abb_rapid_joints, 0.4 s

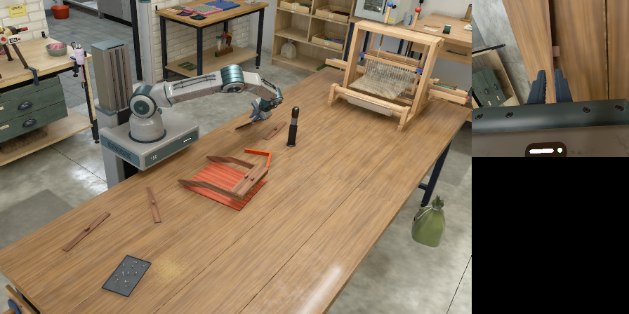R joints -36 68 45 77 -8 58 -14, 228 560 819, -60 10 -80, 79 -13 -60, 13. Torso joints 505. Base. Camera 1355 -1029 1863, -51 66 -55, 77 63 4
MoveAbsJ [-35.5,68.2,45.1,77.0,-7.5,57.5,-14.3], vmax, fine, tool0;
g_MoveTo 12.6;
Set_torso [505.2];
Set_base [0.0,0.0,0.0];

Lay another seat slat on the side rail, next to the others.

MoveAbsJ [-37.2,69.9,44.0,78.0,-8.2,53.9,-14.0], vmax, fine, tool0;
